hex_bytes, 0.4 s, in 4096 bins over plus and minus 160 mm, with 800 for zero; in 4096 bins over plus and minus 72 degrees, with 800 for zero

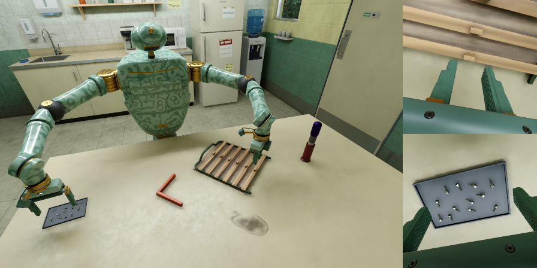R -585 631 465, 0 100 0, -94 0 -34, 110. L 236 602 681, -2 100 1, 56 0 83, 34. Base. Camera 692, -2 55 83, 100 3 0

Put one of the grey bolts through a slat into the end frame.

8008008008008008000098128006EE800800800B10800800800
